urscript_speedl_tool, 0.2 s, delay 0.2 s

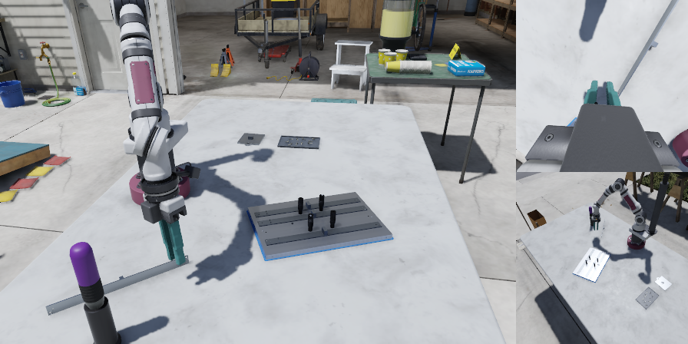R -179 519 640, 7 99 -7, -73 10 67, 16. Camera 1355, -1 46 89, 100 3 0

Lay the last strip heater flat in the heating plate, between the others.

speedl(in_tool([0.114, 0.120, 0.017, 0.03, 0.06, 0.49]), a=5)
rq_move(204)
